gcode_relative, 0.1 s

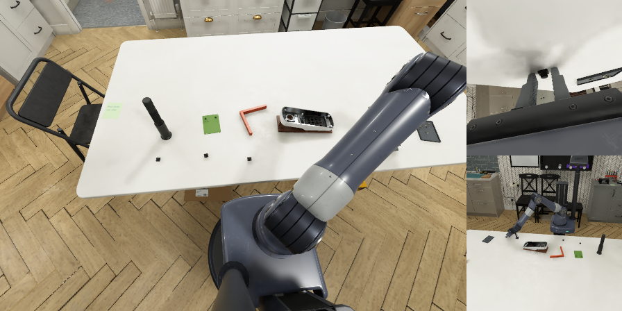R 337 -559 16, -24 -65 -72, 94 -34 -1, 25. Base. Camera 5 146 676, 46 -4 -88, -10 -100 0

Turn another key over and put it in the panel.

G91 G1 X0.3 Y-0.6 Z0.0 A0.0 B-0.2 C0.0 S21.8
